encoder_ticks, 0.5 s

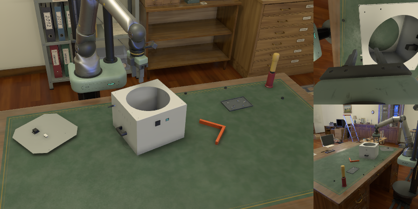R joints -18 16 6 97 -1 67 96, 485 191 245, -1 0 -100, 95 31 -1, 52. Torso joints 430. Base. Camera 1854 -133 1065, -79 24 -57, 28 96 2
1838,2228,2112,3156,2032,2811,3145,52,430,0,0,2048

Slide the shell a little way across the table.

1836,2227,2104,3168,2029,2799,3180,52,430,0,0,2048
